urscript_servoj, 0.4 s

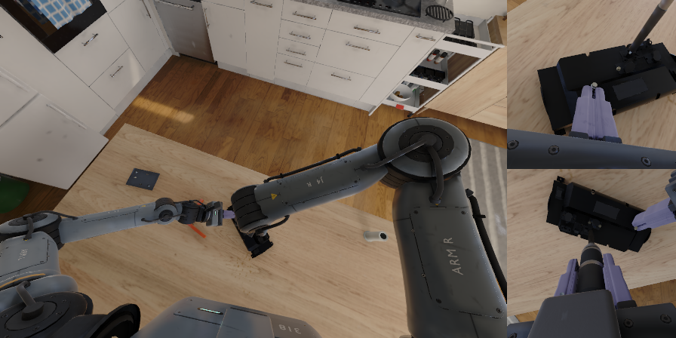R joints 96 0 -113 121 -68 -5 48, 263 13 216, 0 -2 -100, 33 94 -2, 30. L joints 25 61 -80 114 -17 -4 -148, 292 113 77, 17 -73 -66, -97 -24 2, 2. Torso joints 667. Base. Head 10 68. Camera 216 10 855, 37 7 -93, 18 -98 0
servoj([1.6779, -0.0064, -1.9670, 2.1054, -1.1921, -0.0905, 0.8373]) # right
rq_move(173) # right
servoj([0.4301, 1.0725, -1.3958, 1.9889, -0.2880, -0.0752, -2.5747]) # left
rq_move(250) # left
set_torso([0.667])
set_base([0.000, 0.000, 0.0000])
set_head([0.1762, 1.1854])

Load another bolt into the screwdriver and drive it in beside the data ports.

servoj([1.6810, -0.0039, -1.9642, 2.1088, -1.1937, -0.0877, 0.8386]) # right
rq_move(252) # right
servoj([0.4218, 1.0070, -1.4148, 1.9418, -0.2544, -0.0846, -2.5998]) # left
rq_move(247) # left
set_head([0.1792, 1.1857])
